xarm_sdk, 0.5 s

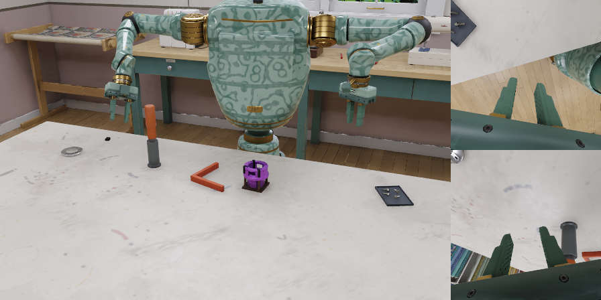R 337 -471 140, 56 5 -83, -55 77 -33, 40. L 354 350 173, 0 0 -100, -68 -73 0, 27. Base. Camera 1846 183 705, -90 -16 -40, -17 99 -1
right.set_servo_cartesian([336.8, -470.7, 139.7, -158.2, 27.3, -134.0])
right.set_gripper_position(306)
left.set_servo_cartesian([353.5, 349.5, 172.9, -179.8, 0.2, -42.9])
left.set_gripper_position(208)
base.move(0.0, 0.0, 0.0)

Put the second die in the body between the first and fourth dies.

right.set_servo_cartesian([261.5, -537.1, 76.0, -168.6, 37.2, -156.5])
left.set_servo_cartesian([353.6, 349.7, 172.7, -179.8, 0.2, -43.0])
base.move(0.2, 0.0, 0.0)
